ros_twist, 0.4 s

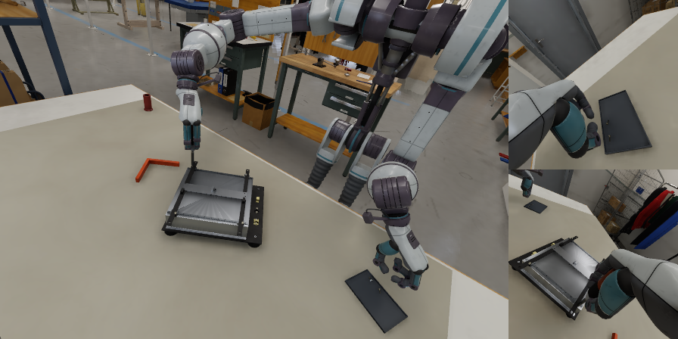R 602 -387 195, -2 -1 -100, 70 71 -2, 22, tips 21 35 153, 33 76 154, 8 78 154. L 494 322 54, 1 0 -100, -20 -98 -1, 1, tips 24 -42 133, 27 -74 135, 9 -54 92. Base. Camera 1074 167 652, -68 -42 -60, -61 78 15

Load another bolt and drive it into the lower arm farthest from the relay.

right_twist: {linear: {x: 0.001, y: 0.000, z: 0.011}, angular: {x: 0.00, y: 0.00, z: 0.00}}
right_gripper: {position: 0.007}
right_thumb: {thumb_x: 0.000, thumb_y: 0.000, thumb_z: 0.000}
right_index: {index_x: 0.000, index_y: 0.000, index_z: 0.000}
right_middle: {middle_x: 0.000, middle_y: 0.000, middle_z: 0.000}
left_twist: {linear: {x: 0.000, y: 0.000, z: 0.000}, angular: {x: 0.00, y: 0.00, z: 0.00}}
left_gripper: {position: 0.001}
left_thumb: {thumb_x: 0.000, thumb_y: 0.000, thumb_z: 0.000}
left_index: {index_x: 0.000, index_y: 0.000, index_z: 0.000}
left_middle: {middle_x: 0.000, middle_y: 0.000, middle_z: 0.000}
cmd_vel: {linear: {x: 0.000, y: 0.000}, angular: {z: 0.000}}
